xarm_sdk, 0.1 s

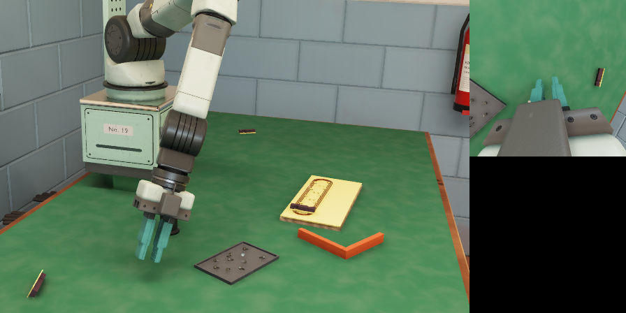R 224 -508 64, -16 -36 -92, -78 -52 34, 19. Camera 577 -1385 552, -21 93 -31, 97 24 4
arm.set_servo_cartesian([224.0, -508.0, 64.4, 159.7, -11.6, -51.9])
arm.set_gripper_position(168)

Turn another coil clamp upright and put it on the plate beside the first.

arm.set_servo_cartesian([177.2, -527.1, 64.7, 155.1, -19.0, -53.7])
